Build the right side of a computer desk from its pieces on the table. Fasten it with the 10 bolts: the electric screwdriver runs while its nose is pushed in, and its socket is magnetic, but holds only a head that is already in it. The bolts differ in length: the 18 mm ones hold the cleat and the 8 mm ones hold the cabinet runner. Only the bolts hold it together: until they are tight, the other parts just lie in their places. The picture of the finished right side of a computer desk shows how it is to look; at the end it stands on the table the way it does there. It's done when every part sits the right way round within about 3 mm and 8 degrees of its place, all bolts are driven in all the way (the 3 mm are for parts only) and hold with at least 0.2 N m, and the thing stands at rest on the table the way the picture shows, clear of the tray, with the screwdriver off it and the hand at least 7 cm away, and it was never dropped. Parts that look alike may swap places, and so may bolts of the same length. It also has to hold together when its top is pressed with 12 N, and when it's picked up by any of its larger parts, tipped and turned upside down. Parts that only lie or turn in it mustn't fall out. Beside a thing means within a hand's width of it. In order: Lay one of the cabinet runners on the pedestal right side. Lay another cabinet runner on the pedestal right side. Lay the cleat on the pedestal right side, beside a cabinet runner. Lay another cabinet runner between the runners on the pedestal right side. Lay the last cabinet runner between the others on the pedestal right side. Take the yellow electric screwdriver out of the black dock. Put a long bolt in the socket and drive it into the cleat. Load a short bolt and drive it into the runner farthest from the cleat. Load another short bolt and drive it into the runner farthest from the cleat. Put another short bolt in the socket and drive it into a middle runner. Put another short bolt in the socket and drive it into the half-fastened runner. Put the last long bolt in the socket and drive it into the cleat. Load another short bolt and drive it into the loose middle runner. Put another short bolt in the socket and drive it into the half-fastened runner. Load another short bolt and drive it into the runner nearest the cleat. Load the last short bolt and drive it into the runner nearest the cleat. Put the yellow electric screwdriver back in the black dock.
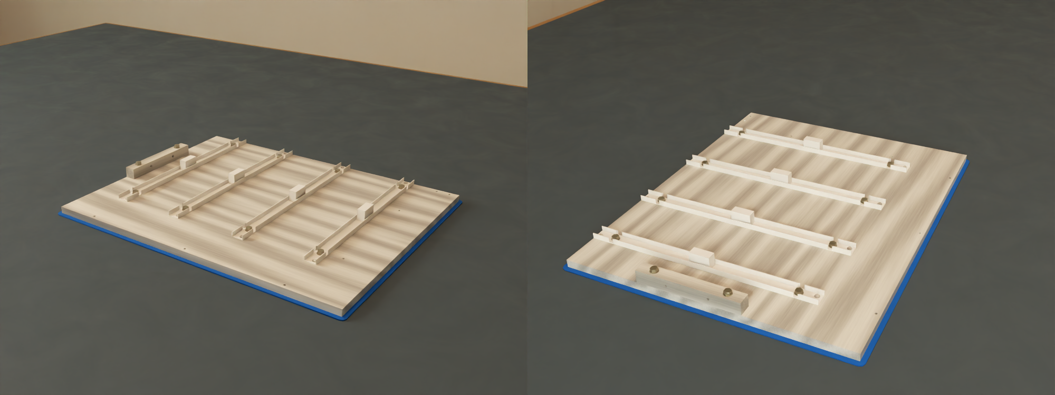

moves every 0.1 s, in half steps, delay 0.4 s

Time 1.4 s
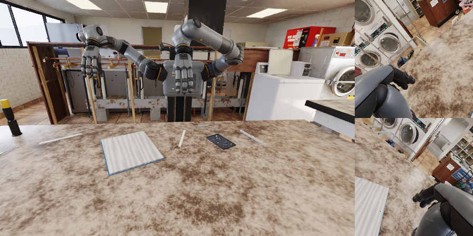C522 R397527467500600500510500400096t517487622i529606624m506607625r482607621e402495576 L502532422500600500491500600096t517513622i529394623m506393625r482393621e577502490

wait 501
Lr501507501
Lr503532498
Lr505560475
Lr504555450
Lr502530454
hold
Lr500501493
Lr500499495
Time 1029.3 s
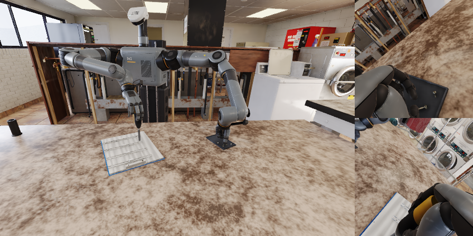C522 R450577448504600499552497415027t517527623i526570625m506570624r486542556e352510493 L567613450507600495493495400001t518466608i525441609m506457575r487460567e557510492

Ri500483495m499483493
Ri500483495m499483493
Ri500483495m499483493
Ri500484496m499483493
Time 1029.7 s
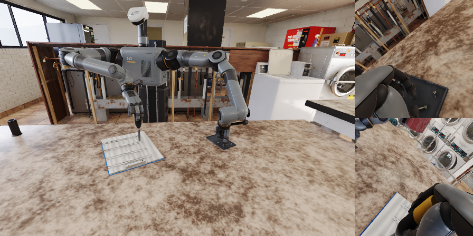C522 R450577448504600499552497415027t517527623i526570625m506570624r486542556e352510493 L567613450507600495493495400001t518466608i525441609m506457575r487460567e557510492

Ri500484496m499483493
Ri500484496m499483493
Ri500483495m499483493
Ri500483495m499483493
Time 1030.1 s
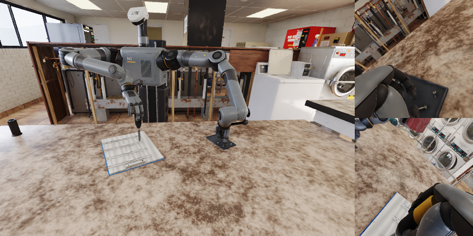C522 R450577448504600499552497415027t517527623i526570625m506570624r486542556e352510493 L567613450507600495493495400001t518466608i525441609m506456575r487460567e557510492

Ri500483495m499483493
Ri500484496m499483493
Ri500484496m499483493
Ri500484495m499483493
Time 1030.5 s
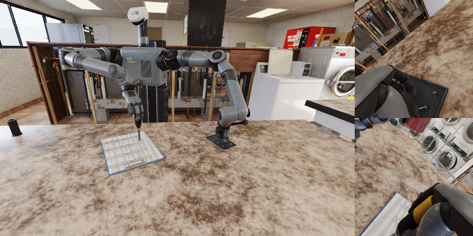C522 R450577448504600499552497415027t517527623i526570625m506570624r486542556e352510493 L567613450507600495493495400001t518466608i525441609m506457575r487460567e557510492

Ri500483495m499483493
Ri500483495m499483493
Ri500484496m499483493
Ri500484496m499483493
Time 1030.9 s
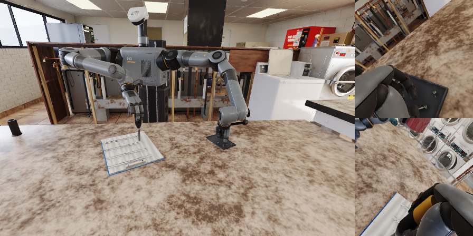C522 R450577448504600499552497415027t517527623i526570625m506570624r486542556e352510493 L567613450507600495493495400001t518466608i525441609m506457575r487460567e557510492

Ri500484496m499483493
Ri500483495m499483493
Ri500483495m499483493
Ri500483495m499483493
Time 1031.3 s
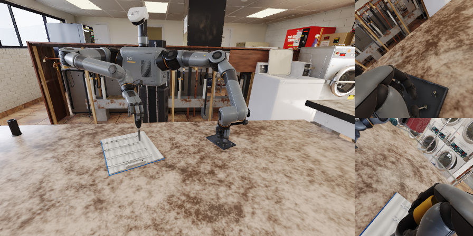C522 R450577448504600499552497415027t517527623i526570625m506570624r486542556e352510493 L567613450507600495493495400001t518466608i525441609m506457575r487460567e557510492

Ri500484496m499483493
Ri500484496m499483493
Ri500484495m499483493
Ri500483495m499483493
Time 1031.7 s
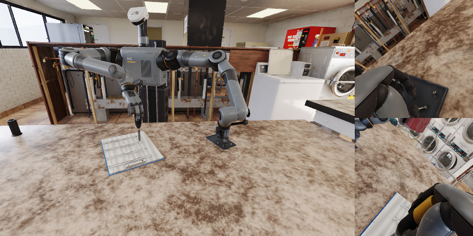C522 R450577448504600499552497415027t517527623i526570625m506570624r486542556e352510493 L567613450507600495493495400001t518466608i525441609m506457575r487460567e557510492

Ri500483495m499483493
Ri500484496m499483493
Ri500484496m499483493
Ri500484496m499483493
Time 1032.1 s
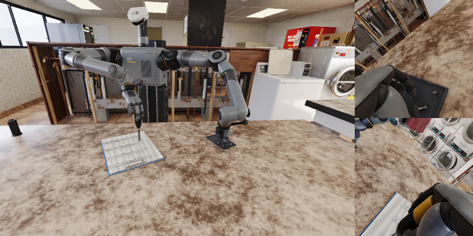C522 R450577448504600499552497415027t517527623i526570624m506570624r486542556e352510493 L567613450507600495493495400001t518466608i525441609m506457575r487460567e557510492

Ri500483495m499483493
Ri500483495m499483493
Ri500483495m499483493
Ri500484496m499483493
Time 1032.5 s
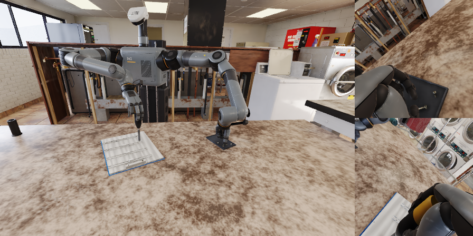C522 R450577448504600499552497415027t517527623i526570625m506570624r486542556e352510493 L567613450507600495493495400001t518466608i525441609m506457575r487460567e557510492

Ri500484496m499483493
Ri500483495m499483493
Ri500483495m499483493
Ri500483495m499483493
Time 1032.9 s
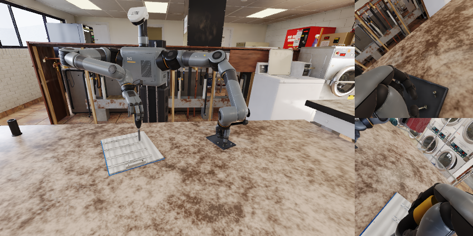C522 R450577448504600499552497415027t517527623i526570625m506570624r486542556e352510493 L567613450507600495493495400001t518466608i525441609m506457575r487460567e557510492

Ri500484496m499483493
Ri500484496m499483493
Ri500483495m499483493
Ri500483495m499483493
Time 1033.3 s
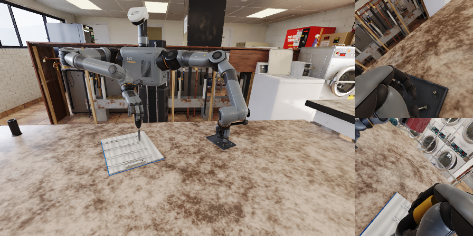C522 R450577448504600499552497415027t517527623i526570625m506570624r486542556e352510493 L567613450507600495493495400001t518466608i525441609m506457575r487460567e557510492

Ri500483495m499483493
Ri500484496m499483493
Ri500484496m499483493
Ri500483495m499483493
R499498502i500483495m499483493
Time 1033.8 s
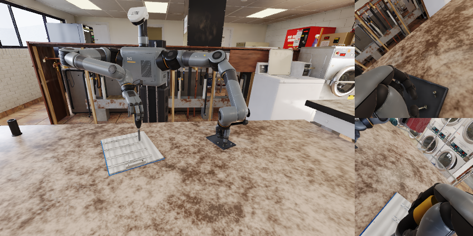C522 R450577448504600499552497415027t517527623i526570625m506570624r486542556e352510493 L567613450507600495493495400001t518466608i525441609m506457575r487460567e557510492

R499502502i500483495m499483493
R499504502i500484496m499483493
R499504502i500484496m499483493
R499504502i500483495m499483493
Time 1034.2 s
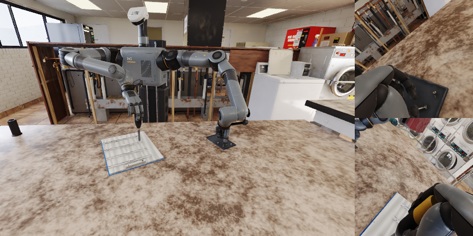C522 R450577448504600499552497415027t517527623i526570625m506570624r486542556e352510493 L567613450507600495493495400001t518466608i525441609m506457575r487460567e557510492

R500504500i500483495m499483493
R500502500i500483495m499483493
R500502500i500484496m499483493
R499502502i500484496m499483493
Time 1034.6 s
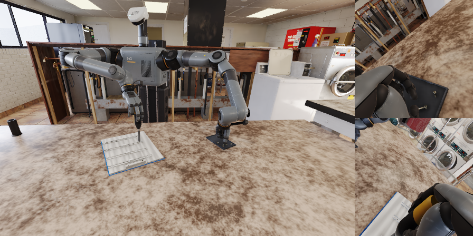C522 R450579448504600499552497415027t517527623i526570625m506570624r486542556e352510493 L567613450507600495493495400001t518466608i525441609m506456575r487460567e557510492

R499502502i500483495m499483493
R499502502i500483495m499483493
R502502501i500483495m499483493
R502504501i500484495m499483493
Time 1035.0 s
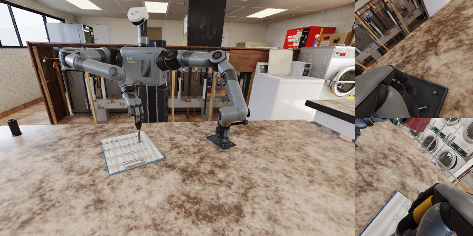C522 R450580448504600499552497415027t517527623i526570625m506570624r486542556e352511493 L567613450507600495493495400001t518466608i525441609m506457575r487460567e557510492

R500498500i500484495m499483493
Ri500484496m499483493
Ri500484496m499483493
Ri500484496m499483493
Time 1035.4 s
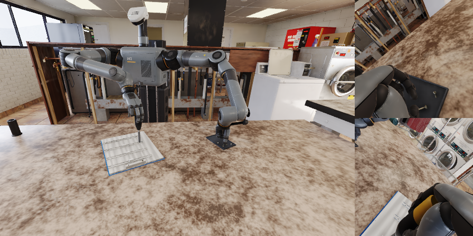C522 R450580448504600499552497415027t517527623i526570624m506570624r486542556e352511493 L567613450507600495493495400001t518466608i525441609m506457575r487460567e557510492

R499498502i500483495m499483493
Ri500483495m499483493
Ri500483496m499483493
Ri500484496m499483493
Ri500484496m499483493
Ri500483495m499483493
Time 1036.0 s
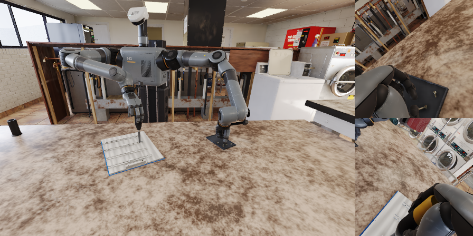C522 R450580448504600499552497415027t517527623i526570625m506570624r486542556e352511493 L567613450507600495493495400001t518466608i525441609m506457575r487460567e557510492

Ri500483495m499483493
Ri500483495m499483493
Ri500484495m499483493
Ri500484495m499483493
Ri500484496m499483493
Ri500484496m499483493
Ri500484496m499483493
Ri500483495m499483493
Ri500483495m499483493
Ri500483495m499483493
Ri500484496m499483493
Ri500484496m499483493
Ri500484496m499483493
Ri500483495m499483493
Ri500483495m499483493
Ri500483495m499483493
Ri500484496m499483493
Ri500484496m499483493
Ri500484496m499483493
Ri500483495m499483493
Ri500483495m499483493
Ri500483495m499483493
Ri500484496m499483493
Ri500484496m499483493
Ri500484496m499483493
Ri500483495m499483493
Ri500483495m499483493
Ri500483495m499483493
Ri500484496m499483493
Ri500484496m499483493
Ri500484496m499483493
Ri500483495m499483493
Ri500483495m499483493
Ri500483495m499483493
Ri500484496m499483493
Ri500484496m499483493
Ri500484496m499483493
R501498503i500483495m499483493
R500498504i500483495m499483493
R502498505i500483495m499483493
R501500503i500484496m499483493
R497500496i500484496m499483493
R496500494i500484496m499483493
R502500496i500483495m499483493
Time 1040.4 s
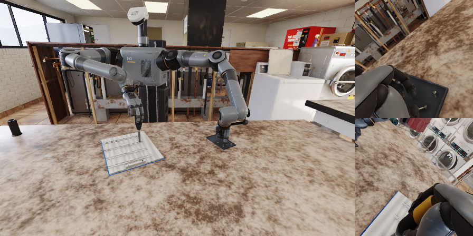C522 R450580449504600499552497415027t517527623i526570625m506570624r486542556e352511493 L567613450507600495493495400001t518466608i525441609m506456575r487460567e557510492

R505498503i500483495m499483493
R500498504t504533487i500483495m499483493
R495496502i500483495m499483493
R501496498i500484496m499483493
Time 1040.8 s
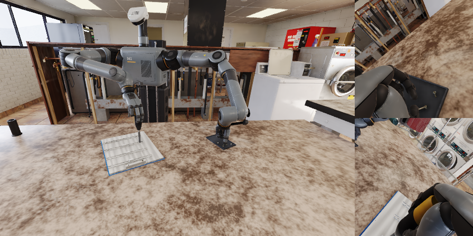C522 R450580448504600499552497415027t517527623i526570625m506570624r486542556e352511493 L567613450507600495493495400001t518466608i525441609m506457575r487460567e557510492

R505498498i500484496m499483493
R501498503i500484496m499483493
R495498506i500483495m499483493
R496500498i500483495m499483493
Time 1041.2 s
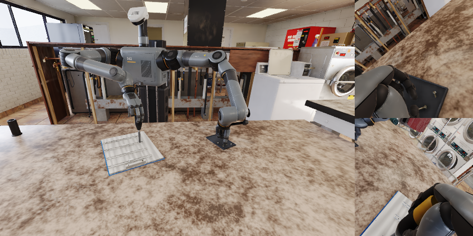C522 R450580448504600499552497415027t517527623i526570624m506570624r486542556e352511493 L567613450507600495493495400001t518466608i525441609m506457575r487460567e557510492

R501500494i500483495m499483493
R504500502i500484496m499483493
R504500506i500484496m499483493
R497500501i500484495m499483493
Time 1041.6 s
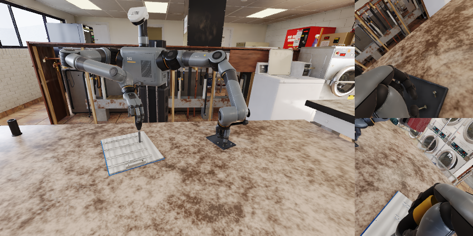C522 R450580449504600499552497415027t517527623i526570625m506570624r486542556e352511493 L567613450507600495493495400001t518466608i525441609m506457575r487460567e557510492

R494500495i500483495m499483493
Ri500483495m499483493
R500498500i500484496m499483493
Ri500484496m499483493
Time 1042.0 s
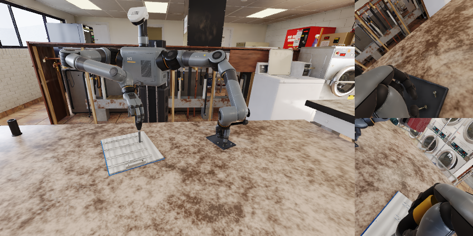C522 R451580449504600499552497415027t517527623i526570625m506570624r486542556e352511493 L567613450507600495493495400001t518466608i525441609m506457575r487460567e557510492

Ri500484496m499483493
Ri500483495m499483493
Ri500483495m499483493
Ri500483495m499483493
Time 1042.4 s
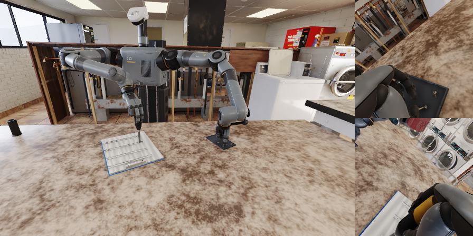C522 R450580448504600499552497415027t517527623i526570624m506570624r486542556e352511493 L567613450507600495493495400001t518466608i525441609m506457575r487460567e557510492

Ri500484496m499483493
Ri500484496m499483493
Ri500483495m499483493
Ri500483495m499483493
Ri500483495m499483493
Ri500484496m499483493
Ri500484496m499483493
Ri500483495m499483493
Ri500483495m499483493
Ri500483495m499483493
Ri500484496m499483493
Ri500484496m499483493
Ri500483495m499483493
Ri500483495m499483493
Ri500483495m499483493
Ri500484495m499483493
Ri500484496m499483493
Ri500484496m499483493
Ri500484496m499483493
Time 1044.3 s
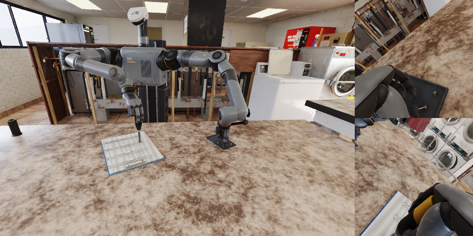C522 R450580448504600499552497415027t517527623i526570625m506570624r486542556e352511493 L567613450507600495493495400001t518466608i525441609m506457575r487460567e557510492

Ri500483495m499483493
Ri500483495m499483493
Ri500483495m499483493
Ri500483496m499483493
Ri500484496m499483493
Ri500483495m499483493
Ri500483495m499483493
Ri500483495m499483493
Ri500484495m499483493
Ri500484495m499483493
Ri500484495m499483493
Ri500484496m499483493
Ri500484496m499483493
Ri500484496m499483493
Ri500483495m499483493
Ri500483495m499483493
Ri500483495m499483493
Ri500483496m499483493
Ri500483496m499483493
Ri500483496m499483493
Ri500483495m499483493
Ri500483495m499483493
R499500502i500483495m499483493
R499504502i500484495m499483493
R499508502i500484495m499483493
R500510500i500484495m499483493
R500510500i500484496m499483493
Ri500484496m499483493
Ri500483496m499483493
Ri500483495m499483493
Ri500483495m499483493
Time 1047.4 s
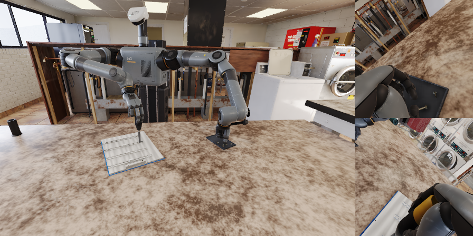C522 R450581448504600499552497415027t517527623i526570624m506570624r486542556e352512493 L567613450507600495493495400001t518466608i525441609m506457575r487460567e557510492

R498508499i500483495m499483493
R497508496i500484495m499483493
R497508496i500484495m499483493
R497508496i500484496m499483493
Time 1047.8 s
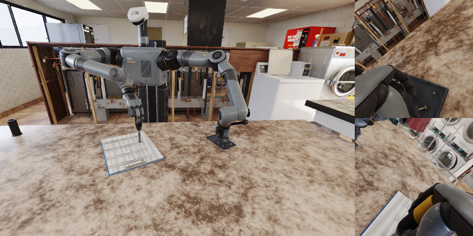C522 R450581448504600499552497415027t517527623i526570625m506570624r486542556e352512493 L567613450507600495493495400001t518466608i525441609m506457575r487460567e557510492

Ri500483496m499483493
R498508499i500483496m499483493
Ri500483495m499483493
Ri500483495m499483493
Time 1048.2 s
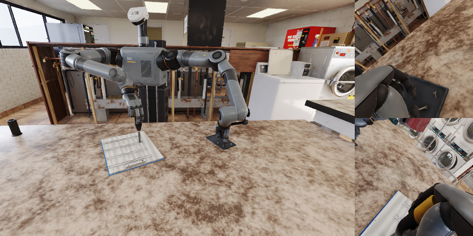C522 R450581448504600499552497415027t517527623i526570624m506570624r486542556e352512493 L567613450507600495493495400001t518466608i525441609m506457575r487460567e557510492

R498508499i500483495m499483493
Ri500484495m499483493
Ri500484495m499483493
Ri500484496m499483493
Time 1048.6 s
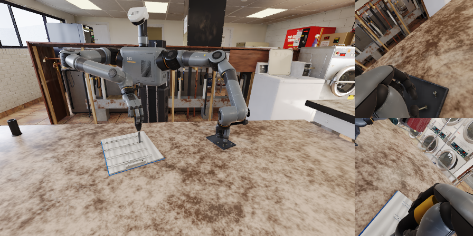C522 R450581448504600499552497415027t517527623i526570624m506570624r486542556e352512493 L567613450507600495493495400001t518466608i525441609m506457575r487460567e557510492

R500508500i500483496m499483493
Ri500483496m499483493
R498508499i500483495m499483493
Ri500483495m499483493
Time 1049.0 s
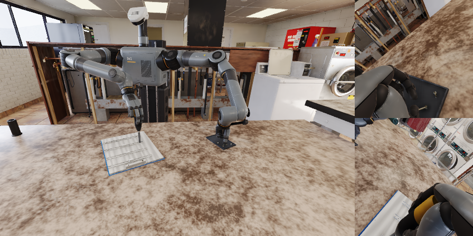C522 R450582448504600499552497415027t517527623i526570624m506570624r486542556e352512493 L567613450507600495493495400001t518466608i525441609m506457575r487460567e557510492

R498508499i500483495m499483493
Ri500484495m499483493
Ri500484495m499483493
Ri500484496m499483493
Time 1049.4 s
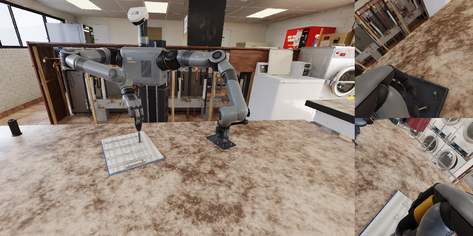C522 R450582448504600499552497415027t517527623i526570624m506570624r486542556e352512493 L567613450507600495493495400001t518466608i525441609m506457575r487460567e557510492

R500508500i500483496m499483493
R499508502i500484496m499483493
R497508501t511533487i500485496m499481492
R497508501t515533487i500486496m499480492
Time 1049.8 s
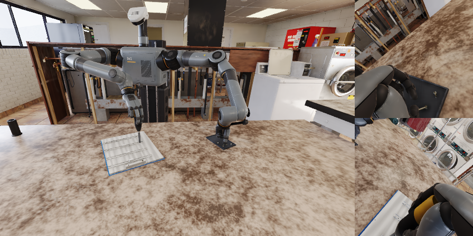C522 R450582448504600499552497415027t517527623i526570624m506570624r486542556e352512493 L567613450507600495493495400001t518466608i525441609m506457575r487460567e557510492

Rt510533487i500485496m499482493
Rt506533487i500484495m499483493
Ri500483496m499484494
Rt503533487i500483496m499484494
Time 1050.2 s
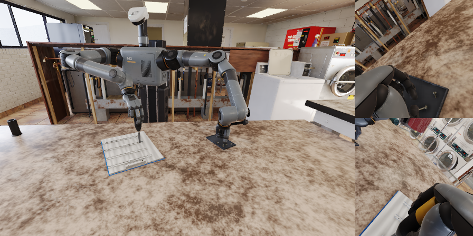C522 R450582448504600499552497415027t515527623i526570624m506570624r486542556e352512493 L567613450507600495493495400001t518466608i525441609m506456575r487460567e557510492

Ri500483496m499484494e509478495
Ri500483495m499484493 Le500500500
Ri500483495m499484493e504494497
Rt503533487i500483495m499484493
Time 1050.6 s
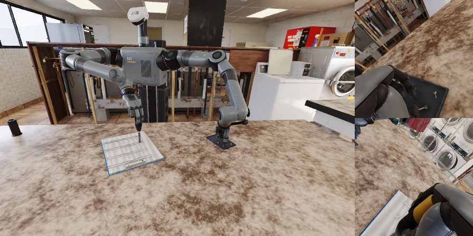C522 R450582448504600499552497415027t519527623i526571625m506569623r486542556e352512493 L567613450507600495493495400001t518466608i525441609m506457575r487460567e557510492

Ri500483496m499484494
R498508499i500483496m499484494
Ri500483496m499484494
Ri500483495m499484493
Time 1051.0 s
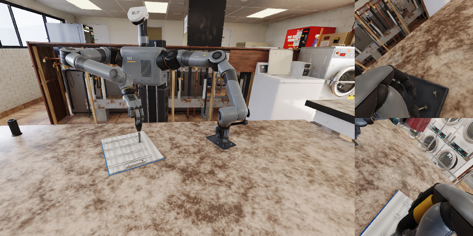C522 R450582448504600499552497415027t518527623i526570624m506569623r486542556e353509492 L567613450507600495493495400001t518466608i525441609m506457575r487460567e557510493

Ri500483495m499483493
Rt503533487i500483495m499483493
Ri500483496m499484494
Ri500483496m499484494
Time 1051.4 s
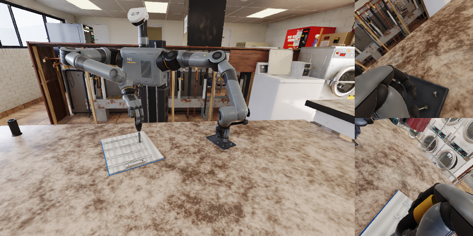C522 R450582448504600499552497415027t518527623i526571625m506570624r486542556e353509492 L567613450507600495493495400001t518466608i525441609m506457575r487460567e557510493

Ri500483496m499483494
Ri500483495m499483493
Ri500483495m499483493
Ri500483495m499483493
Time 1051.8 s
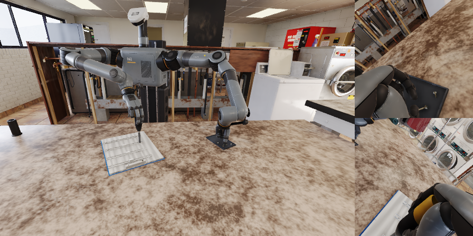C522 R450582448504600499552497415027t517527623i526571625m506570624r486542556e353509492 L567613450507600495493495400001t518466608i525441609m506457575r487460567e557510493

Ri500483495m499483493
Ri500483495m499483493
Ri500483495m499483493
Ri500483495m499483493
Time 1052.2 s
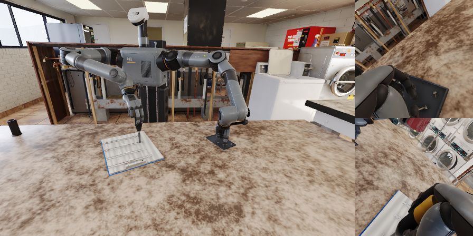C522 R450582448504600499552497415027t517527623i526570625m506570624r486542556e353509492 L567613450507600495493495400001t518466608i525441609m506457575r487460567e557510493

Ri500483495m499483493
Ri500483495m499483493
Ri500483495m499483493
Ri500483495m499483493
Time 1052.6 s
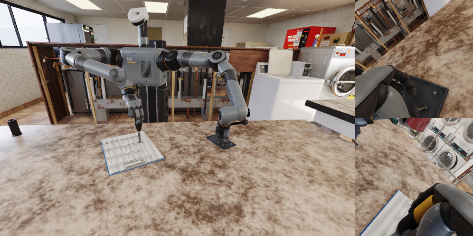C522 R450582448504600499552497415027t517527623i526570624m506570624r486542556e353509492 L567613450507600495493495400001t518466608i525441609m506457575r487460567e557510493

Ri500483495m499483493
Ri500483495m499483493
Ri500483495m499483493
Ri500483496m499483494
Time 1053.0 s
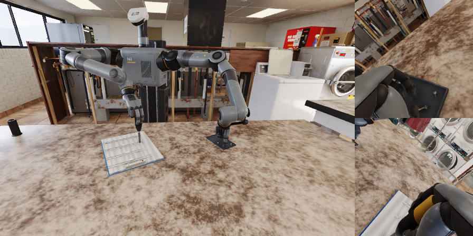C522 R450582448504600499552497415027t517527623i526570624m506570624r486542556e353509492 L567613450507600495493495400001t518466608i525441609m506457575r487460567e557510493

Ri500483496m499483494
Ri500483495m499483493
Ri500483495m499483493
Ri500483495m499483493
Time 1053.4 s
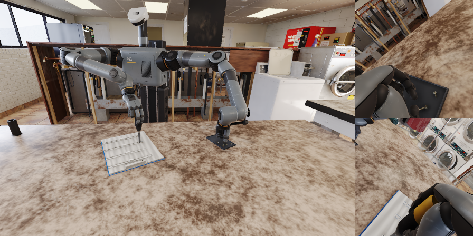C522 R450582448504600499552497415027t517527623i526570624m506570624r486542556e353509492 L567613450507600495493495400001t518466608i525441609m506457575r487460567e557510493

Ri500483495m499483493
Ri500483495m499483493
Ri500483495m499483493
Ri500483495m499483493
